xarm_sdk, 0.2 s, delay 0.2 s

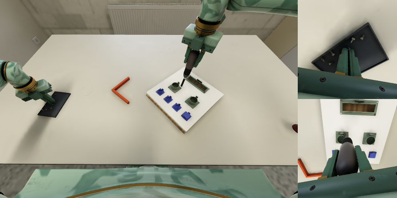R 540 -175 211, 0 0 -100, -57 -82 0, 34. L 469 519 15, 0 0 -100, 54 -84 0, 2. Base. Head 0 58. Camera 175 0 506, 53 0 -85, 0 -100 0
right.set_servo_cartesian([539.8, -175.2, 211.0, -179.9, -0.2, -34.9])
right.set_gripper_position(263)
left.set_servo_cartesian([468.9, 519.3, 15.0, -179.8, -0.1, 32.8])
left.set_gripper_position(13)
base.move(0.0, 0.0, 0.0)
head.move(0.0, 58.0)

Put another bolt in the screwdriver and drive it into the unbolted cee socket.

right.set_servo_cartesian([539.7, -175.1, 212.0, -179.9, -0.2, -34.9])
right.set_gripper_position(0)
left.set_servo_cartesian([468.3, 512.8, 29.9, -180.3, 0.9, 30.6])
left.set_gripper_position(0)
base.move(0.1, 0.1, 0.0)
